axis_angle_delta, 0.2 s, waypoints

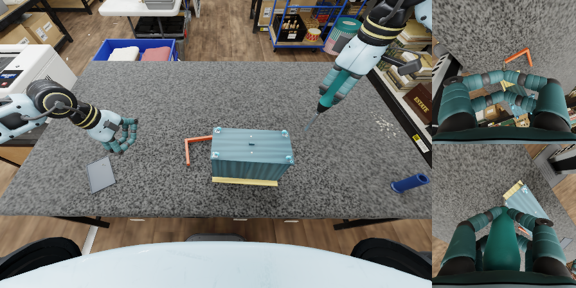R 456 -287 1160, 1 1 -100, -71 71 0, 7, tips 22 -11 128, 19 12 129, -19 6 127, -19 -8 128. L 421 266 999, 14 -33 -93, 93 -29 24, 0, tips 19 6 109, 19 -7 109, -19 -6 109, -19 6 109. Base. Head 0 58. Camera 123 0 1459, 53 0 -85, 0 -100 0

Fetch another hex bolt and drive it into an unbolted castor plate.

right position: -0.1 0.0 0.1; rotation: 0.93 -0.37 -0.01 0.1; gripper: 0.0; thumb: -0.4 2.1 -1.2; index: 0.0 -3.3 -2.2; middle: 0.0 -2.6 -2.0; ring: 0.0 2.9 -2.1
left position: 0.3 -16.5 -0.3; rotation: -0.54 0.72 0.43 9.8; thumb: 0.0 -0.3 -0.2; index: 0.0 0.6 -0.4; middle: 0.0 0.5 -0.4; ring: 0.0 -0.5 -0.4
base: 0.0 -0.1 0.0
